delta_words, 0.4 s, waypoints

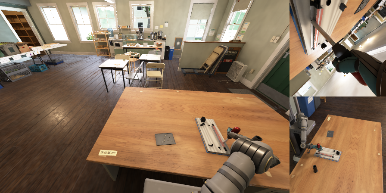R 614 586 418, 46 9 89, -89 10 45, 0, tips 31 55 85, 16 29 60, 5 29 60. Base. Camera 734, 0 59 80, 100 0 0

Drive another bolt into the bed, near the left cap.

R left 1 down 6 tipaway 0t497508494i502507483m500510486 B500500500
